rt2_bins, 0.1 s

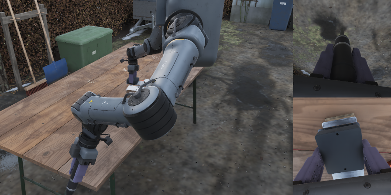R 244 -763 123, 0 0 -100, -27 -96 0, 68. L 405 371 293, 37 21 -90, -50 86 0, 33. Base. Camera 178 1063 975, -2 -88 -48, -100 2 0

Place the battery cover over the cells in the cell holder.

0 128 128 126 128 128 128 97 128 128 128 128 128 128 254 128 128 128
